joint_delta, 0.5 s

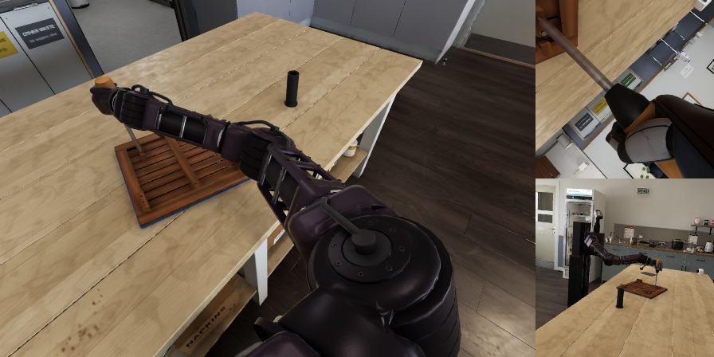R joints 59 34 -49 70 8 -36 -44, 747 -272 947, 76 -64 -12, 61 76 -21, 0, tips 31 50 88, 17 31 69, 5 25 65, -7 21 62, -18 22 63. Torso joints 583. Base. Head -51 50. Camera 100 -62 1300, 41 -50 -77, -77 -63 0

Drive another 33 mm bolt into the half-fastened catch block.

R495499501497497504503500t498511494i500505474m499514482r499513481l500510473 B500500500
